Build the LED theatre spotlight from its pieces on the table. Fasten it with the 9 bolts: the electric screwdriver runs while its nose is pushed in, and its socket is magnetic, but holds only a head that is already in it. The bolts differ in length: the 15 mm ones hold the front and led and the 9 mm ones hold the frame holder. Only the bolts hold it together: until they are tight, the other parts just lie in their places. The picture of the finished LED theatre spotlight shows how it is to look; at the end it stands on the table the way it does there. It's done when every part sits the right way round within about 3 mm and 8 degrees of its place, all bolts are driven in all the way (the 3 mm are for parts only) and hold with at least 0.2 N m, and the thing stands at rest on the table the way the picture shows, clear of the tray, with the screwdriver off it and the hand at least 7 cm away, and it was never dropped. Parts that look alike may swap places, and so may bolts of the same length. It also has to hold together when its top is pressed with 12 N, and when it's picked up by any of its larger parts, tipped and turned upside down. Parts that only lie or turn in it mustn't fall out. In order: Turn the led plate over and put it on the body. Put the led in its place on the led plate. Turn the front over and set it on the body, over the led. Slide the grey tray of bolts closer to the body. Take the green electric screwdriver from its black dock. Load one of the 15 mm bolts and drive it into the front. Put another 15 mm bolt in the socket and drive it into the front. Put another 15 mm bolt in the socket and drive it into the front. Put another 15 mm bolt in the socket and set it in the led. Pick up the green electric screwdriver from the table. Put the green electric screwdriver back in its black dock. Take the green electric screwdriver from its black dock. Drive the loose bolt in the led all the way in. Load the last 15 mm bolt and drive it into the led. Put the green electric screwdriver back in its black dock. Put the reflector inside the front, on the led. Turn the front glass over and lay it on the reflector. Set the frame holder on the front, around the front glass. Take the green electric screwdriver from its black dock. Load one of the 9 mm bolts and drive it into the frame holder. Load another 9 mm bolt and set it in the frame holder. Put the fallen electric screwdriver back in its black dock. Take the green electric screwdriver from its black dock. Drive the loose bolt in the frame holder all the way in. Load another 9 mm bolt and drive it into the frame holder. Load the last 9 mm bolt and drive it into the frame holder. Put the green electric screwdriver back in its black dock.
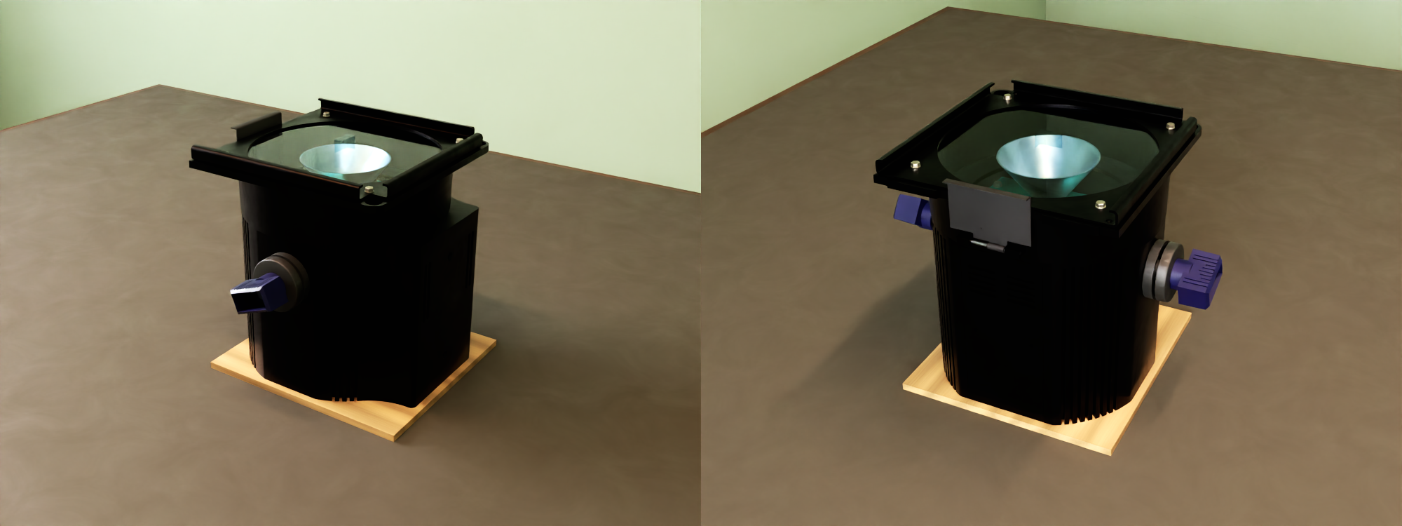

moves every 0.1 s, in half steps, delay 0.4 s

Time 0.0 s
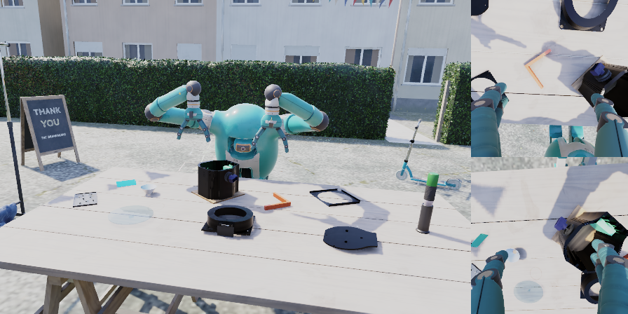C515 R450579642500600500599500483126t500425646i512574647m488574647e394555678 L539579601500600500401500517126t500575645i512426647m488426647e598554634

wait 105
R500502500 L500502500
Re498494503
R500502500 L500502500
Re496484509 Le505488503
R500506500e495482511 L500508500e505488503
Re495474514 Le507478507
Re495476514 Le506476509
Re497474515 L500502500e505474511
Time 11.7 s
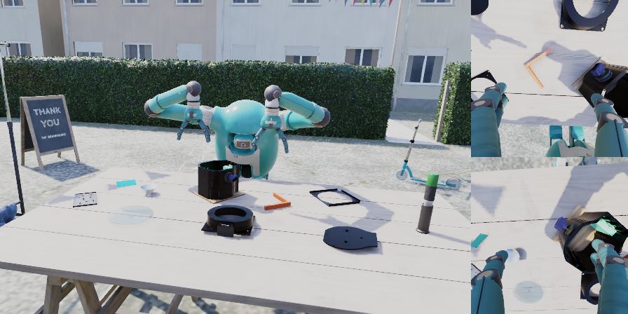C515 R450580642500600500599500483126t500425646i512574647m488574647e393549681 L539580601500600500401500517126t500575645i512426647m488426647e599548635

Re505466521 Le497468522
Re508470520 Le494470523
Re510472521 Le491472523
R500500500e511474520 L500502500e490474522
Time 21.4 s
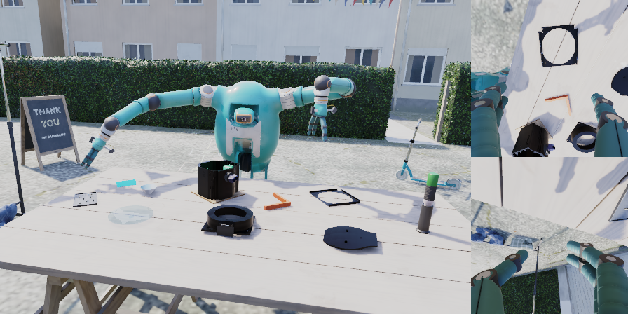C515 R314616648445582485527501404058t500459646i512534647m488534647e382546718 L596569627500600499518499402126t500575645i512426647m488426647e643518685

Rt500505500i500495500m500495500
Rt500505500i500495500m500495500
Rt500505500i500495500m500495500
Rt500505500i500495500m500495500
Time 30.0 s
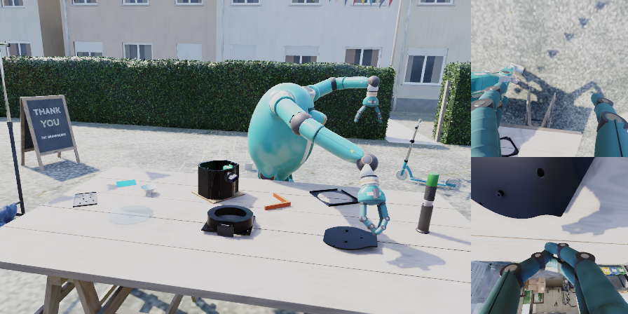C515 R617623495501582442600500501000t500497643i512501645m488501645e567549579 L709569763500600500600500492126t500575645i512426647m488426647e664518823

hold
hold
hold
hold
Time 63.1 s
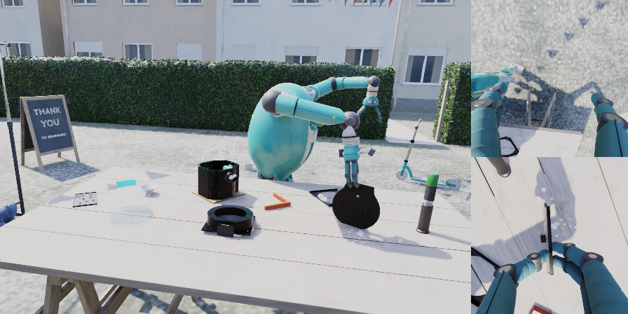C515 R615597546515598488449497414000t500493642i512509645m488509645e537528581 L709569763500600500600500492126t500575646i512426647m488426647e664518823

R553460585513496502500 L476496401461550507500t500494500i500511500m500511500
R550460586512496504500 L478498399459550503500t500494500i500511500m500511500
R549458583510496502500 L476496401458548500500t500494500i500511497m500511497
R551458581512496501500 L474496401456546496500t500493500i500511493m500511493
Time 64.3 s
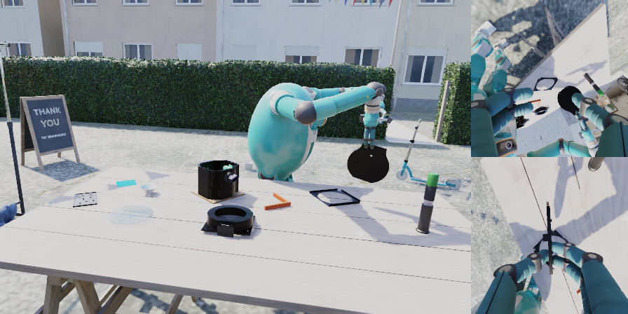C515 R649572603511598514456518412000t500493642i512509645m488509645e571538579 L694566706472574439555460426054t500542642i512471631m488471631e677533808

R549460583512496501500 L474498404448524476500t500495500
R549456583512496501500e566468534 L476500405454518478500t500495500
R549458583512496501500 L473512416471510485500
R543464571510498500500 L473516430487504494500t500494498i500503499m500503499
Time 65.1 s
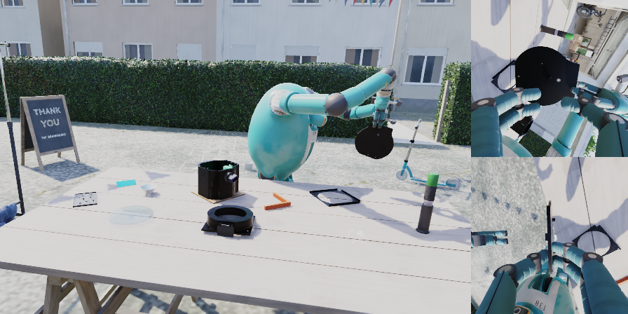C515 R670555640508595531461531413000t500492642i512509645m488509645e603530590 L683565664461535415511410458026t500524630i512480631m488480631e683561785

R500500500
hold
hold
hold
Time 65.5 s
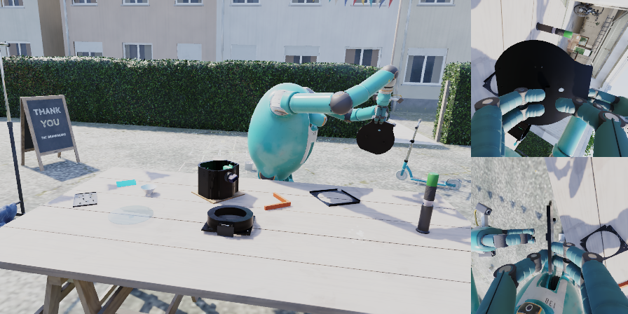C515 R674552646508594533461533414000t500492642i512509645m488509645e609529595 L680567658461534414511409459016t500518628i512485629m488485629e683564779

hold
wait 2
Rt500517491
hold
hold
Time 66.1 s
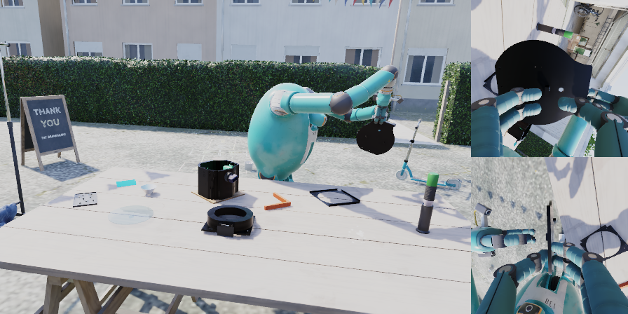C515 R674552646508594533461533414000t500492642i512509645m488509645e609529595 L680567659461534414511409459022t500520629i512481631m488481631e683564779

hold
hold
hold
hold
hold
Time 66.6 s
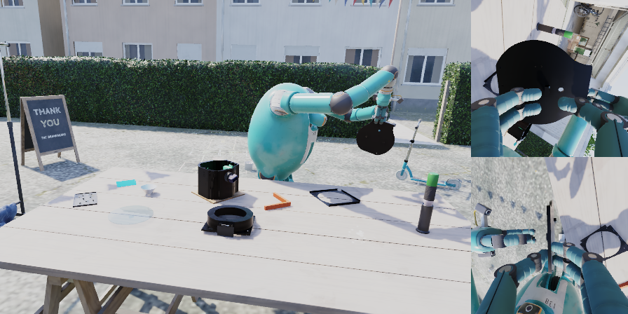C515 R674552646508594533461533414000t500492643i512509645m488509645e609529595 L680567659461534414511409459022t500520629i512481631m488481631e683564779

hold
hold
hold
hold
hold
hold
hold
hold
hold
Rt500517490
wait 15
L498504496499500502500
L492510490495500504500
L490516483491500506500
L488516479490500508500
L488514479491500506500
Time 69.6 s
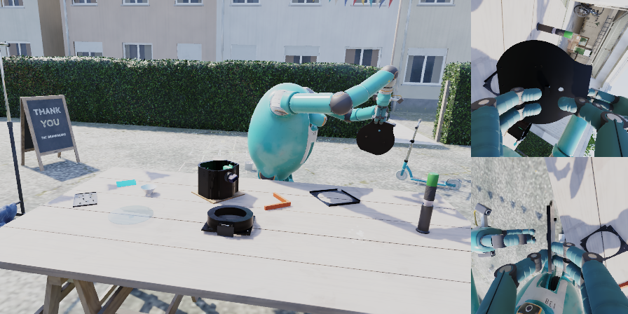C515 R674552646508594533461533414000t500492643i512509645m488509645e609529595 L680567659461534414511409459022t500520629i512481631m488481631e683564779

L488510482
L491506484
L495504487
L497502491
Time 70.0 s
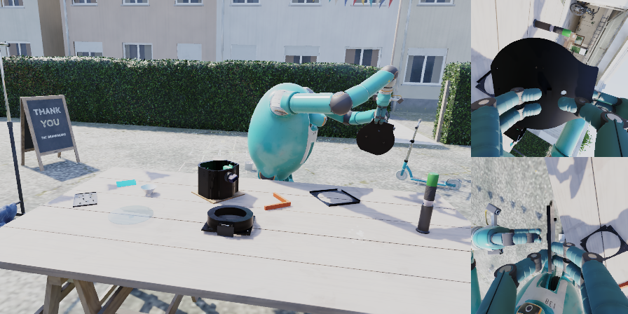C515 R674552646508594533461533414000t500492643i512509645m488509645e609529595 L678569655460528413515408464022t500520629i512481631m488481631e681569777

L498500496
hold
Lt500495500i500504500m500504500
L498500499t500497499i500502499m500502499
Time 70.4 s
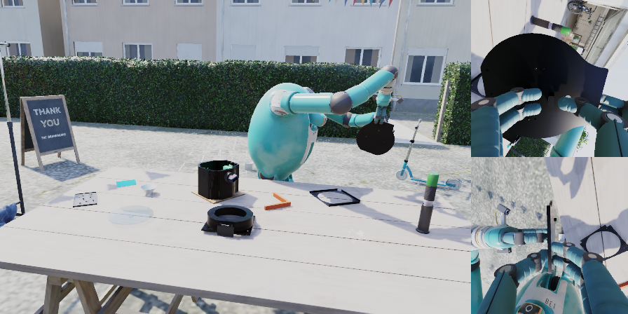C515 R674552646508594533461533414000t500492643i512509645m488509645e609529595 L677571652460525412516407466022t500520629i512481631m488481631e681571774

Lt500493497i500505498m500505498
L498500499t500490494i500508496m500508496
Lt500488494i500509496m500509496
Lt500492496
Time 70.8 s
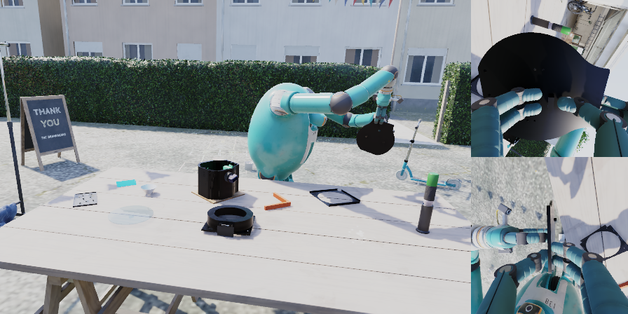C515 R674552646508594533461533414000t500492643i512509645m488509645e609529595 L676571651460525412516407466018t500518629i512483631m488483631e681571773

Lt500493497i500506498m500506498
R500496500 L500502500t500493496
L500504497t500491495i500505499m500509497
Lt500490495m500510496
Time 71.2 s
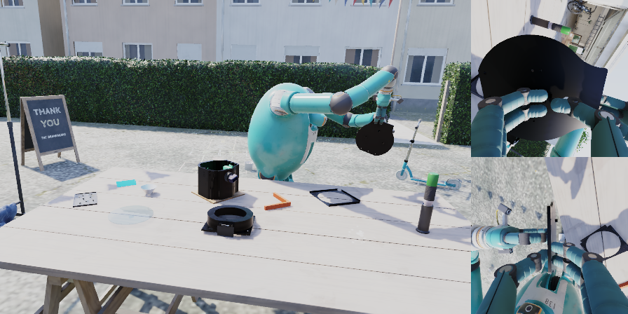C515 R674552646508594533461533414000t500492643i512509645m488509645e609529595 L676571651460525412516407466003t500510626i512491627m488489627e681571773

L498502499i500503500m500511496
L498502499t500489494i500503500m500512495
Lt500489493i500503500m500513494
Li500503499
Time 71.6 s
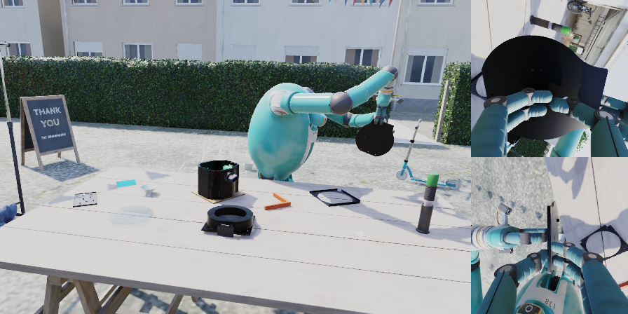C515 R674552646508594533461533414000t500492643i512509645m488509645e609529595 L676571650460525412516407466000t500509627i512496625m488489629e681571773

Lt500488492i500503499m500514493
Li500503499
hold
Lt500487491i500503498m500515492
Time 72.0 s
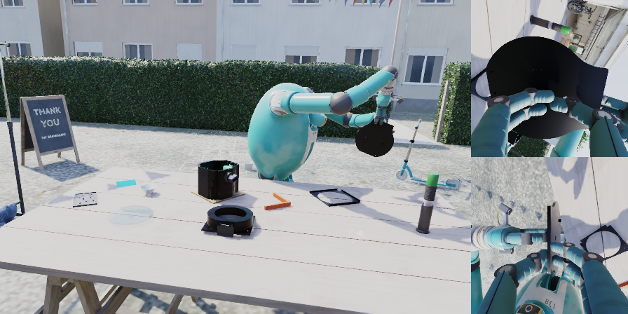C515 R674552646508594533461533414000t500492643i512509645m488509645e609529595 L676571650460525412516407466000t500508628i512498626m488489630e681571773

hold
Ri500487494
Rt500518489 Lt500487491i500504498
hold
hold
hold
Lm500516491
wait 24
L500502500495500504500t500492495i500502498m500509495
Rm500487494 L500504503482496512500t500499500i500501500m500501500
L499506502478496514500t500501500i500499500m500499500
L494506498486498510500t500503499i500497500m500497500
L490502493t500504499i500496500m500495500
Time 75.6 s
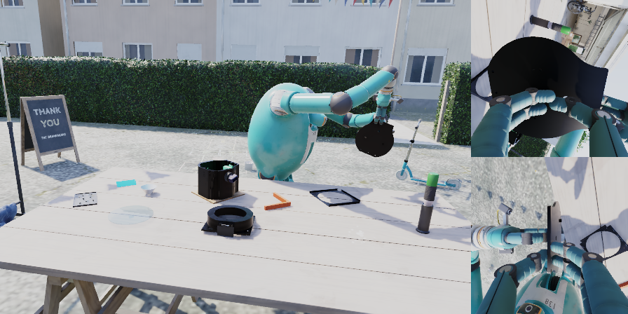C515 R674552646508594533461533414000t500492643i512509645m488509645e609529595 L676571650460525412516407466000t500508629i512499627m488489631e681571773

Rt500519489 L491502492t500507500i500490501m500492500
L495502494t500505501i500492502m500497500
L498502496t500504501i500490504m500501500
Lt500494500i500500503m500506499
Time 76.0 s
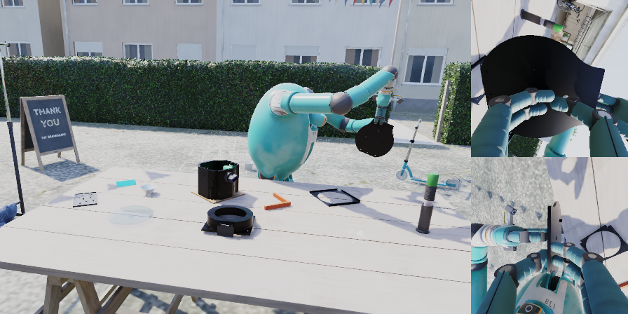C515 R674552646508594533461533414000t500492643i512509645m488509645e609529595 L676572650460512409523405477000t500510629i512498627m488489631e676580773

L500500497t500498500
Lm500505500
L498502496i500505500m500505500
Li500505500m500505500
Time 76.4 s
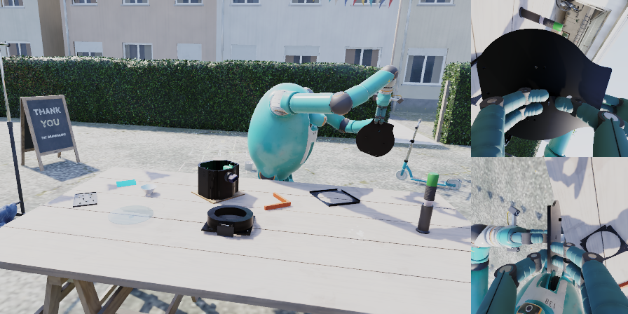C515 R674552646508594533461533414000t500492643i512509645m488509645e609529595 L674572649460511409524405478012t500516629i512489629m488484631e676580772

Li500499500m500505500
Lt500498499i500501499m500501499
Lt500492496i500505497m500504497
Lt500488493i500510495m500507495
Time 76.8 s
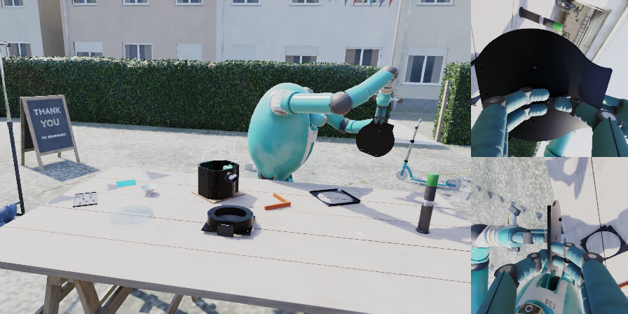C515 R674552646508594533461533414000t500492643i512509645m488509645e609529595 L674572648460511409524405478006t500514630i512492630m488490631e676580772

Lt500487492i500511494m500509494
Lt500487492i500511494m500510494
hold
Rt500519488 Lt500487492
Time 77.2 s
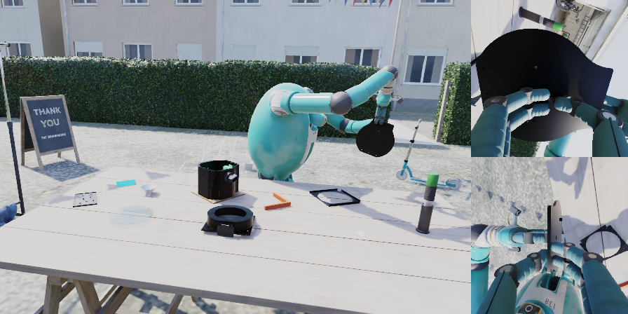C515 R674552646508594533461533414000t500492643i512509645m488509645e609529595 L674572648460511409524405478003t500513629i512493630m488493630e676580771

hold
Li500512493
hold
hold
hold
hold
hold
hold
hold
Ri500488495
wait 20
Rm500487495
hold
Rt500514492i500491497m500491497 L500498500
Rt500504498i500497499m500497499
Rt500499500i500501500m500501500
Rt500498500i500502500m500502500
Rt500497500i500503500m500503500 Lm500511493
Rt500496500i500504500m500504500
Rt500489501i500510501m500510501
Rt500489501
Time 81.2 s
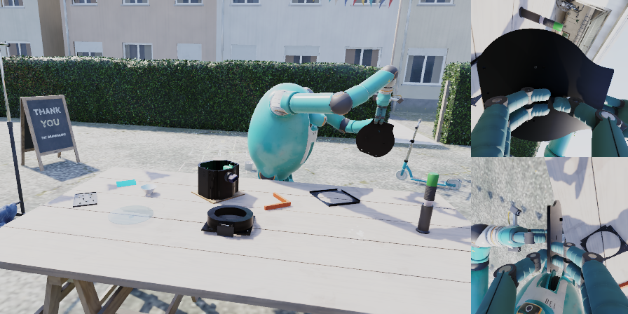C515 R674552646508594533461534414003t500490644i512510646m488510646e609529595 L674572648460512409524405478002t500512629i512493630m488493630e676580771

Rt500492501i500507500m500507500
Rt500496501i500504500m500504500
hold
hold
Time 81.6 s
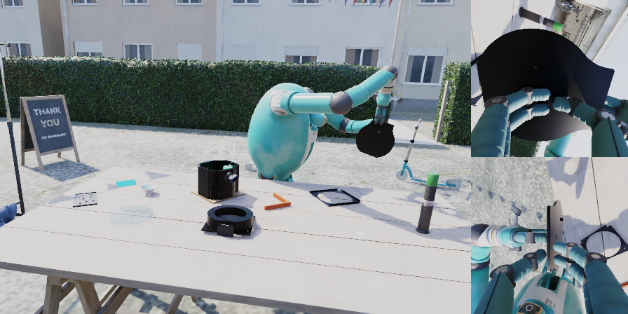C515 R674552646508594533461534414013t500485644i512515646m488515646e609529595 L674572648460511409524405478002t500512629i512493631m488493630e676580771

R498498499
R498488496
R497472491e494476501
R494458477e483454496
R489452463
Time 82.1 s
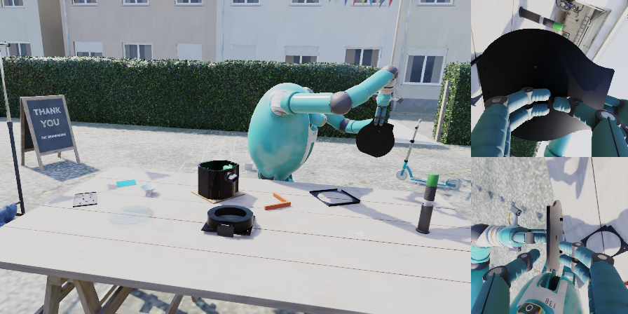C515 R674552646508594533461534414029t500477645i512522646m488522646e609529595 L674572648460511409524405478002t500512629i512493631m488493630e676580771

R484460457e474462489
R484470464e472464488
R490482479
L499500502
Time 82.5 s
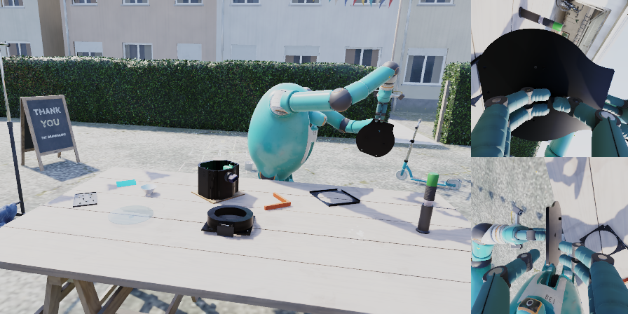C515 R673546643508594533461534414029t500476646i512523646m488523646e607523594 L674572648460511409523405478002t500512629i512493631m488493630e676580771

R500498500
hold
hold
hold
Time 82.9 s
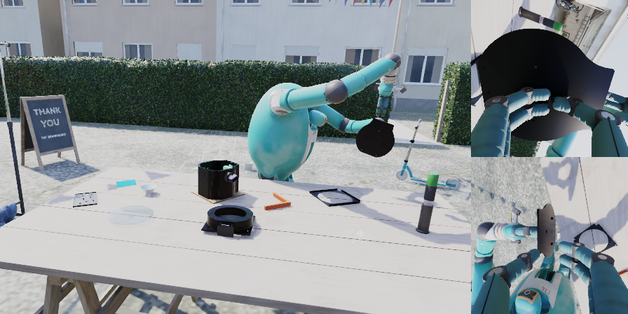C515 R670540636508594533461534414029t500476646i512523646m488523646e602517592 L674572648460511409524405478002t500512629i512493631m488493630e676580771

Lt500488493
hold
hold
Li500513492
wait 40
Li500513491
hold
hold
hold
R497502498
R491508489497500500500
R479516474494500501500
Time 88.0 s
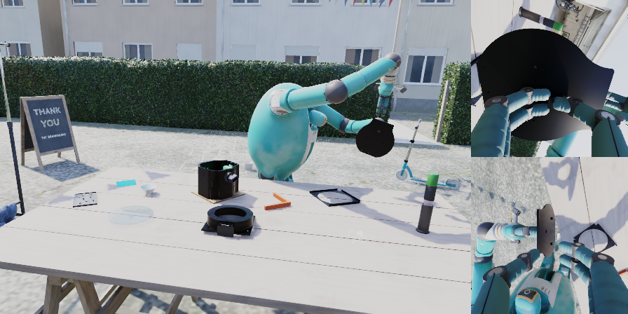C515 R670540636508594533461534414029t500476646i512523646m488523646e602517592 L674572648460511409524405478002t500512629i512493631m488493630e676580771

R463526455491500503500
R451534441489500505500 L500498500502500497500
R444540434488500504500 L498498503502500487500
R441542430486500502500 L496496509503504471500
R441540430485500504500 L492494519508510450500
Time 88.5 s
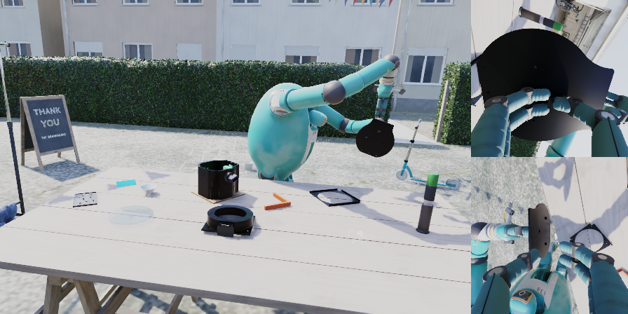C515 R667542632508595530461531413029t500476646i512523646m488523646e600518591 L674572648460511409524405478002t500512629i512493631m488493630e676580771

R443538431487500505500 L490492522511514432500
R446542431488500504500 L490492525514520424500
R443544431488500504500 L491494528515528423500
R442542433485500504500e434494490 L491492528517534424500
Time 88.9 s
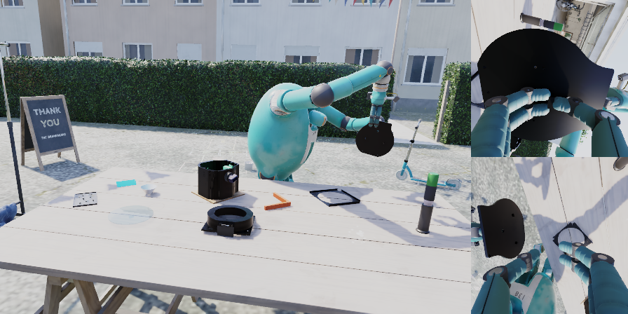C515 R655551617506598521460521411029t500476646i512523646m488523646e586520584 L673572650461520410508403475002t500512629i512493631m488493630e678577773

R445540435485500504500 L490494525517538427500
R445538435488500504500 L488494524519544430500
R448534442488500504500 L487494525520548433500
R462526457491500503500 L487494525522552437500
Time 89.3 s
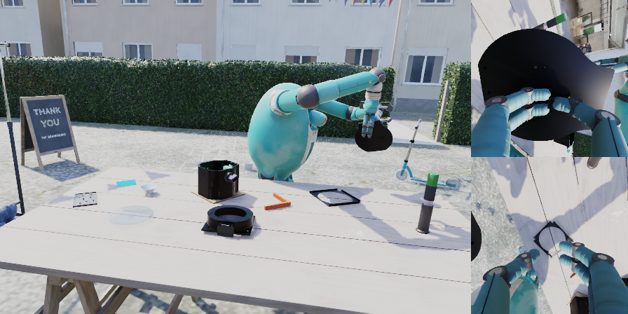C515 R642560601503599511460512409029t500476646i512523646m488523646e572522580 L671572656466550420450418470002t500512629i512493631m488493630e684561775

R478516475494500501500 L489496526526556442500
R491506489 L490494525528560446500m500511492
L488494524529562452500
R500500500 L488494524531564456500e492442448
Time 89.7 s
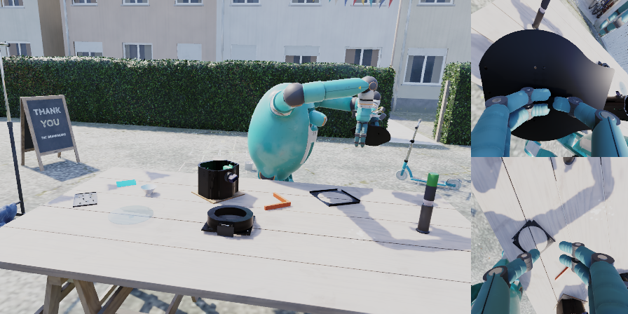C515 R631568588500600502460502409029t500476646i512523646m488523646e558520579 L669572661475576440410460486002t500512629i512493631m488493630e688546770

L487496522532566461500
L490494522534566468500
L491498520534560475500
L492496514524544483500
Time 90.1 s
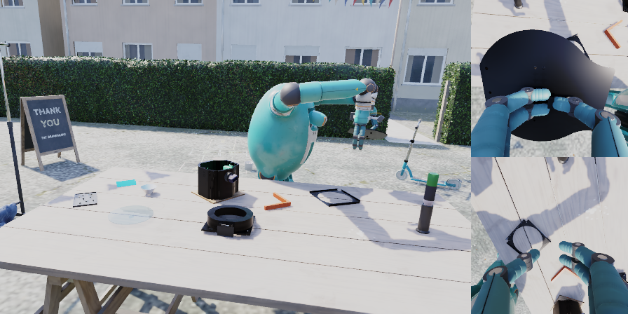C515 R629570586500600500460500409029t500476646i512523646m488523646e555520579 L667571668487593466404496526002t500512629i512493631m488493630e689534760

L496498509514526490500t500488493
L498498506
hold
L500496500500500500500
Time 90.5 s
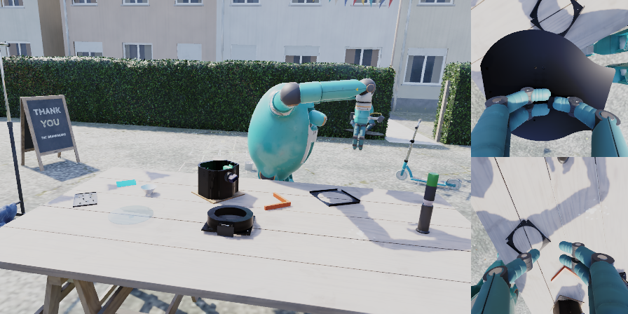C515 R629570586500600500460500409029t500476646i512523646m488523646e555520579 L665571673500600493426505567002t500512629i512493631m488493630e686524749

hold
hold
hold
hold
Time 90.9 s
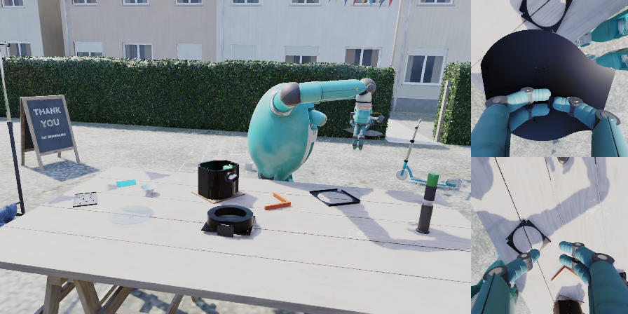C515 R629570586500600500460500409029t500476646i512523646m488523646e555520579 L665571674502600497431503573002t500512629i512493631m488493630e685523746

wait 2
B499500499
B496500492
B492499482
B487498470
B481498459
B476498448
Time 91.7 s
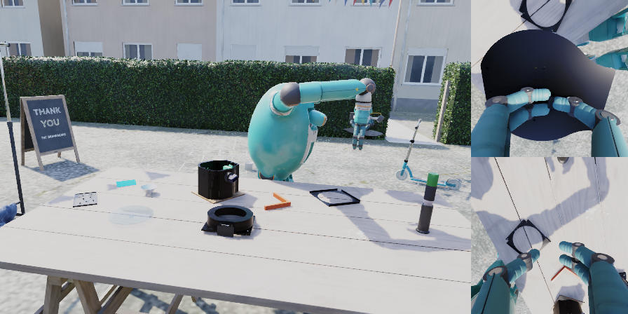C515 R629570586500600500459500409029t500476646i512523646m488523646e555520579 L664571673502600497432503573002t500512629i512493631m488493630e685523746

B473498440
B470498434
B468498429
B466498424
